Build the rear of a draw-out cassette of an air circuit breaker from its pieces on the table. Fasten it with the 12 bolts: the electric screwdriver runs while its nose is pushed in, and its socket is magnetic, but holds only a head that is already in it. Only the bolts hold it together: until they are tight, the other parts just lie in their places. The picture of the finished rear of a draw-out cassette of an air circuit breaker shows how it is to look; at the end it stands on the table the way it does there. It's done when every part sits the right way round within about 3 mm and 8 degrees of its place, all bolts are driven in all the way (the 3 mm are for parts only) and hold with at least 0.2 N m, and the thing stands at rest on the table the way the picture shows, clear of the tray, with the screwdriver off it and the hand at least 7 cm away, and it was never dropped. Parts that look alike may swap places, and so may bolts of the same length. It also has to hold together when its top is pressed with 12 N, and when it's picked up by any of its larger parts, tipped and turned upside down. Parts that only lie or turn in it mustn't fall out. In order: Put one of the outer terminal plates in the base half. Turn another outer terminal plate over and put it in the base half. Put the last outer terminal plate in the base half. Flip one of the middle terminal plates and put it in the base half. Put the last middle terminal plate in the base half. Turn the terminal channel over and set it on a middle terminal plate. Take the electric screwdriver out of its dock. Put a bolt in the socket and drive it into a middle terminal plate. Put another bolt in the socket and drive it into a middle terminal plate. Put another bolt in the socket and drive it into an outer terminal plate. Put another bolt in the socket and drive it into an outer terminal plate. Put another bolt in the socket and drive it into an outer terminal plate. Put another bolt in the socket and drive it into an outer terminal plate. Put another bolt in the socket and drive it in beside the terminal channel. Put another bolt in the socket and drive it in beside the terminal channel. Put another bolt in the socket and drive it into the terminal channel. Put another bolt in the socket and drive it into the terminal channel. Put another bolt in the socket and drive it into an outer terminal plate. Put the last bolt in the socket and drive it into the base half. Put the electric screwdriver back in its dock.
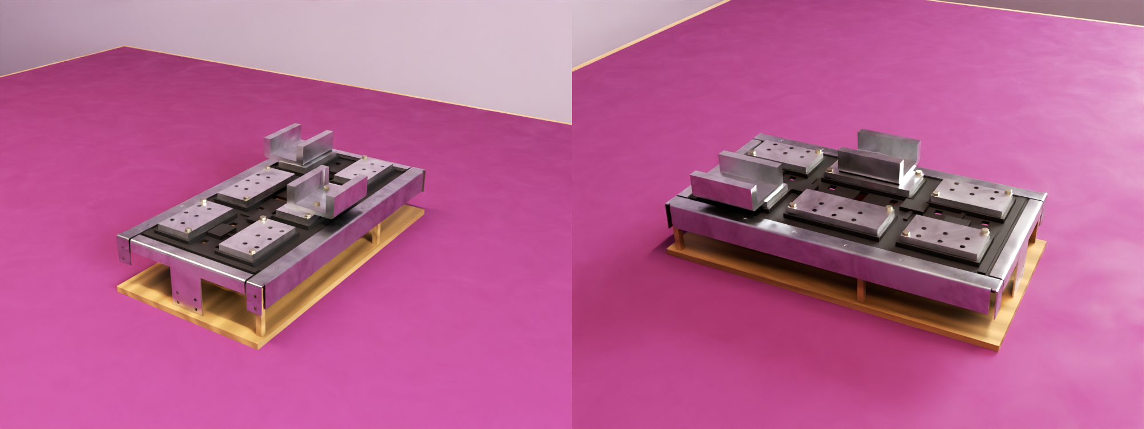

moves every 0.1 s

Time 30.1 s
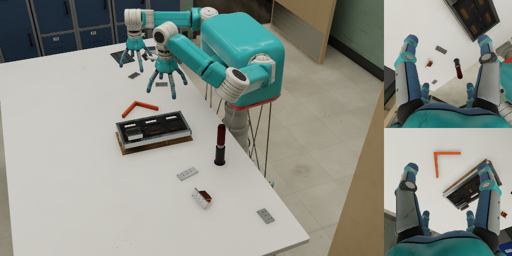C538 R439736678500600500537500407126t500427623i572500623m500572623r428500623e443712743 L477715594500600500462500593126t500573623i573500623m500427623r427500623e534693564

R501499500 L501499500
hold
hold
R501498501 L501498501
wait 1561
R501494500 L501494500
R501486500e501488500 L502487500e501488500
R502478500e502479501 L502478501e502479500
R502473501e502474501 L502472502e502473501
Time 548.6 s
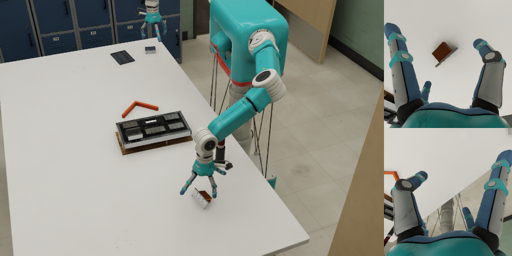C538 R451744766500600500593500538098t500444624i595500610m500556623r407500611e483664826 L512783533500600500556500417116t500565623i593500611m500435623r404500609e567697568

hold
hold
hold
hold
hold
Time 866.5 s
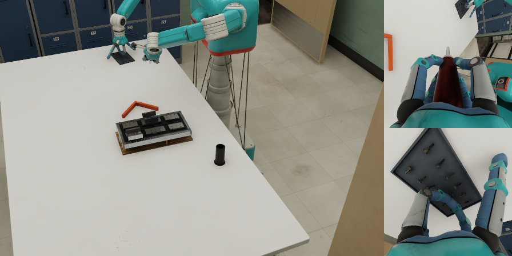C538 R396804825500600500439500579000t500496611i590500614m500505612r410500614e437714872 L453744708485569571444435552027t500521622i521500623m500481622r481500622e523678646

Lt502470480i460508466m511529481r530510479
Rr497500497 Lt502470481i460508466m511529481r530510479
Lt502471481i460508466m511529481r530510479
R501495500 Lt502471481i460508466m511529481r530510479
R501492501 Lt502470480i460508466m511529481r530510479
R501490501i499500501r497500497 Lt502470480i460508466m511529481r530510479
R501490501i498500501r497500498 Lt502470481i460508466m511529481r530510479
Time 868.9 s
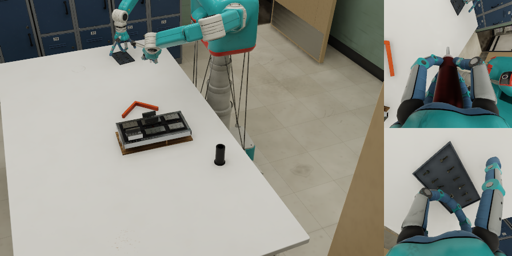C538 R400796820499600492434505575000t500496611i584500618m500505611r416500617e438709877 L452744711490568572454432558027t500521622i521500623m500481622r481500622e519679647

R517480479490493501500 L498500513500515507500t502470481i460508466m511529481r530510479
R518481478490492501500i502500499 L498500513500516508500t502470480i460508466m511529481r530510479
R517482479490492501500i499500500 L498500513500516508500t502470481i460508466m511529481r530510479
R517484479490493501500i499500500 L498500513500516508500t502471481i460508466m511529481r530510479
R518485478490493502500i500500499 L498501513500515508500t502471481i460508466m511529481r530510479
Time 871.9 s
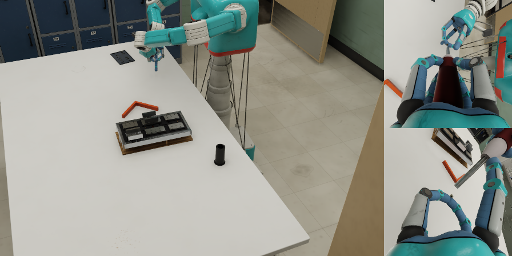C538 R452774749499543410400500502000t500496611i584500618m500505611r416500617e448743870 L450749724509568573502427568027t500521622i521500623m500481622r481500622e505687653

Lt502470481i460508466m511529481r530510479
Lt502470480i460508466m511529480r530510479
Lt502470481i460508466m511529481r530510479
Lt502471481i460508466m511529480r530510479
Lt502471481i460508466m511529480r530510479
Lt502470481i460508466m511529481r530510479
Lt502470480i460508466m511529480r530510479
Lt502470481i460508466m511529481r530510479
Lt502471481i460508466m511529480r530510479
Lt502471481i460508466m511529480r530510479
Lt502470481i460508466m511529481r530510479
Lt502470480i460508466m511529480r530510479
Lt502470481i460508466m511529481r530510479
Lt502471481i460508466m511529480r530510479
Lt502471481i460508466m511529480r530510479
Lt502470481i460508466m511529481r530510479
Lt502470481i460508466m511529481r530510479
Lt502470481i460508466m511529481r530510479
Lt502471481i460508466m511529480r530510479
Lt502471481i460508466m511529480r530510479
Lt502470481i460508466m511529481r530510479
Lt502470480i460508466m511529480r530510479
Lt502470481i460508466m511529481r530510479
Lt502471481i460508466m511529480r530510479
Lt502471481i460508466m511529480r530510479
Lt502470481i460508466m511529481r530510479
Lt502470481i460508466m511529481r530510479
Lt502470481i460508466m511529481r530510479
Lt502471481i460508466m511529480r530510479
Lt502471481i460508466m511529480r530510479
Lt502470481i460508466m511529481r530510479
Lt502470481i460508466m511529481r530510479
Lt502470481i460508466m511529480r530510479
Lt502471481i460508466m511529480r530510479
Lt502471481i460508466m511529480r530510479
Lt502470481i460508466m511529481r530510479
Lt502470481i460508466m511529481r530510479
Lt502470481i460508466m511529480r530510479
Lt502471481i460508466m511529480r530510479
Lt502471481i460508466m511529480r530510479
Lt502470481i460508466m511529481r530510479
Lt502470481i460508466m511529481r530510479
Lt502470481i460508466m511529480r530510479
Lt502471481i460508466m511529480r530510479
Lt502471481i460508466m511529480r530510479
Lt502470481i460508466m511529480r530510479
Lt502470481i460508466m511529481r530510479
Lt502471481i460508466m511529480r530510479
Lt502471481i460508466m511529480r530510479
Lt502470481i460508466m511529480r530510479
Lt502470481i460508466m511529481r530510479
Lt502471481i460508466m511529480r530510479
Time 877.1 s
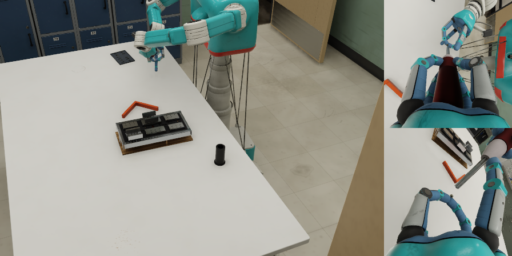C538 R452774749499543410400500501000t500496611i584500618m500505611r416500617e448743870 L450749724509568573502427568027t500521622i521500623m500481622r481500622e505687653

Lt502471481i460508466m511529480r530510479
Lt502470481i460508466m511529480r530510479
Lt502470481i460508466m511529481r530510479
Lt502471481i460508466m511529480r530510479
Lt502471481i460508466m511529480r530510479
Lt502470481i460508466m511529480r530510479
Lt502470481i460508466m511529481r530510479
Lt502471481i460508466m511529480r530510479
Lt502471481i460508466m511529480r530510479
Lt502470481i460508466m511529480r530510479
Lt502470481i460508466m511529481r530510479
Lt502471481i460508466m511529480r530510479
Lt502471481i460508466m511529480r530510479
Lt502470481i460508466m511529480r530510479
Lt502470481i460508466m511529481r530510479
Lt502471481i460508466m511529480r530510479
Lt502471481i460508466m511529480r530510479
Lt502470481i460508466m511529480r530510479
Lt502470481i460508466m511529481r530510479
Lt502471481i460508466m511529480r530510479
Lt502471481i460508466m511529480r530510479
Lt502470481i460508466m511529480r530510479
Lt502470481i460508466m511529481r530510479
Lt502471481i460508466m511529480r530510479
Lt502471481i460508466m511529480r530510479
Lt502470481i460508466m511529480r530510479
Lt502470481i460508466m511529481r530510479
Lt502471481i460508466m511529480r530510479
Lt502471481i460508466m511529480r530510479
Lt502471481i460508466m511529480r530510479
Lt502470481i460508466m511529481r530510479
Lt502470481i460508466m511529481r530510479
Lt502471481i460508466m511529480r530510479
Lt502471481i460508466m511529480r530510479
R501498499500499499500i501500500m500496497r499500500 Lt502471481i460508466m511529480r530510479
R502496497500498498500i502500499m500497498r498500499 Lt502470481i460508466m511529480r530510479
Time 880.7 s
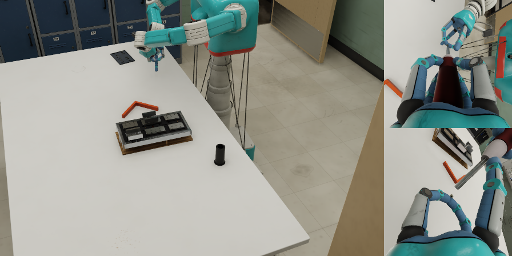C538 R452774749500543410400501500000t500496611i585500617m500505611r415500617e447742869 L450749724509568572502427568027t500521622i521500623m500481622r481500622e505687653

R502494495500497497500t500502499i503500498r497500498 Lt502470481i460508466m511529480r530510479
R502493495500497497500i503500498r497500498 Lt502471481i460508466m511529480r530510479
R502495496500498497500i504500497r496500498 Lt502471481i460508466m511529480r530510479
R502496497i504500497r496500497 Lt502471481i460508466m511529480r530510479
R501496499m500498499 Lt502470481i460508466m511529480r530510479
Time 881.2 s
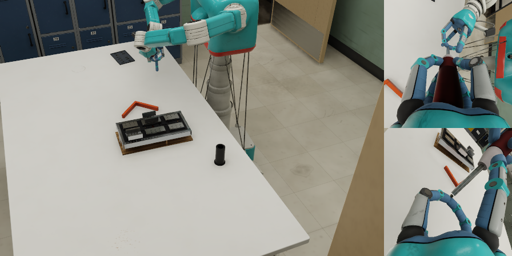C538 R453772747505543410400506497000t500496612i589500614m500505612r411500614e444738866 L450749724509568573502427568027t500521622i521500623m500481622r481500622e505687653

R501497500t500501499i503500498r498500498 Lt502470481i460508466m511529480r530510479
R501497499r497500498 Lt502471481i460508466m511529480r530510479
R501498499i502500498 Lt502471481i460508466m511529480r530510479
R500498499 Lt502471481i460508466m511529480r530510479
Rr499500499 Lt502470481i460508466m511529480r530510479
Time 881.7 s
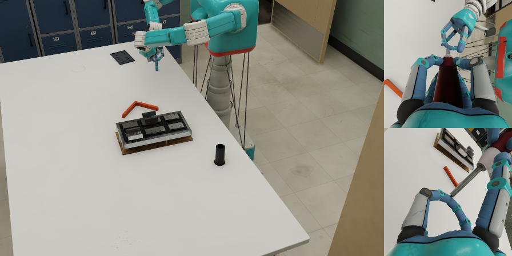C538 R453771746505543410400506497000t500496612i592500612m500505612r407500612e444738866 L450749724509568573502427568027t500521622i521500623m500481622r481500622e505687653

R501499499501500500500r498500498 Lt502470481i460508466m511529480r530510479
R501499499503500500500r499500499 Lt502471481i460508466m511529480r530510479
R501498500504500500500r501500500 Lt502471481i460508466m511529480r530510479
R501497500504500499500r501500501 Lt502470481i460508466m511529481r530510479
R500497500504500499500 Lt502470480i460508466m511529480r530510479
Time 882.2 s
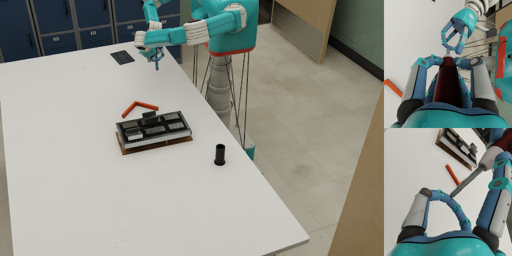C538 R453772746506548412400507497000t500496612i592500611m500505612r407500611e442735864 L450749724509568572502427569027t500521622i521500623m500481622r481500622e505687653

R501498500504500500500 Lt502470481i460508466m511529480r530510479
R501498500505500500500e495489494 Lt502471481i460508466m511530480r530510479
R501497501505500499500 Lt502471481i460508466m511530480r530510479
R501497500505500499500 Lt502470480i460508466m511529480r530510479
R501498500504500499500 Lt502470481i460508466m511529481r530510479
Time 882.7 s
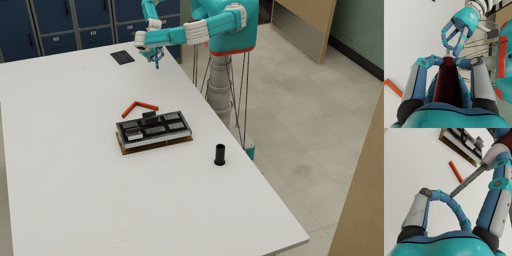C538 R453771746506555417400508498000t500496612i592500611m500505612r407500612e440730861 L450749724509568572502427569027t500521622i521500623m500481622r481500622e505687653

R501497500503500500500 Lt502470481i460508466m511529480r530510479
R501497500503500500500 Lt502471481i460508466m511530480r530510479
R501496500 Lt502471481i460508466m511530480r530510479
R501497500501500500500 Lt502470481i460508466m511529480r530510479
R501498501 Lt502470481i460508466m511529480r530510479
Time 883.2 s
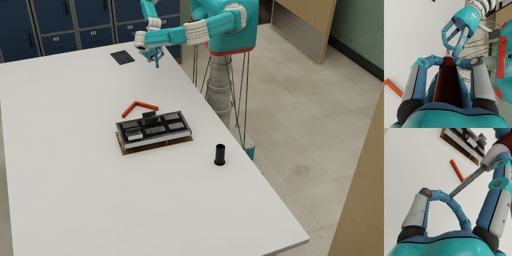C538 R453771746506558419400509498000t500496612i592500611m500505612r407500612e438728860 L450749724509568572502427568027t500521622i521500623m500481622r481500622e505687653

Lt502470481i460508466m511529480r530510479
Lt502471481i460508466m511529480r530510479
R501498500 Lt502471481i460508466m511529480r530510479
R501498499 Lt502470481i460508466m511529480r530510479
Lt502470481i460508466m511529481r530510479
Lt502470480i460508466m511530480r530510479
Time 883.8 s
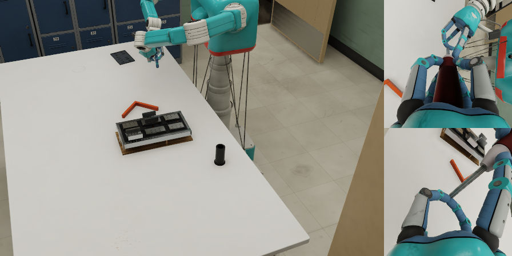C538 R453771746506558419400509498000t500496612i592500611m500505612r407500612e438728860 L450749724509568572502427568027t500521622i521500623m500481622r481500622e505687653

Lt502470481i460508466m511530480r530510479
Lt502471481i460508466m511530480r530510479
R501497501 Lt502471481i460508466m511530480r530510479
R501497502 Lt502470481i460508466m511529480r530510479
R501498502 Lt502471481i460508466m511529480r530510479
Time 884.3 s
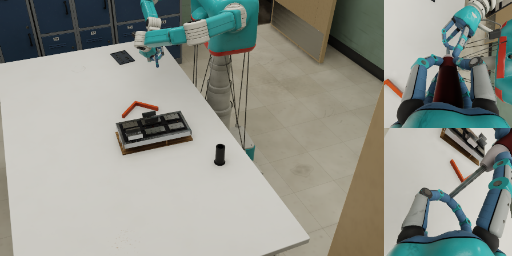C538 R453771746506558419400509498000t500496612i592500611m500505612r407500612e438727860 L450749724509568573502427568027t500521622i521500623m500481622r481500622e505687653

R501499502499500500500m500498498 Lt502471481i460508466m511529480r530510479
R501499502 Lt502471481i460508466m511529480r530510479
R501500502 Lt502471481i460508466m511529480r530510479
R501500502499500500500 Lt502471481i460508466m511529480r530510479
R501500503 Lt502470481i460508466m511529480r530510479
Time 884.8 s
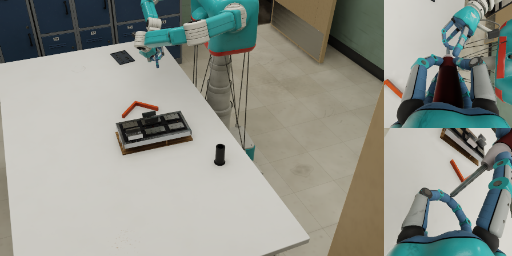C538 R453771747507557418400509498000t500496612i592500611m500505612r407500612e439728861 L450749725509568573502427568027t500521622i521500623m500481622r481500622e505687653

R501500504 Lt502471481i460508466m511529480r530510479
R501502505 Lt502471481i460508466m511529480r530510479
R501503505 Lt502471481i460508466m511529480r530510479
R502501504 Lt502470481i460508466m511529480r530510479
R502500502 Lt502470481i460508466m511529480r530510479
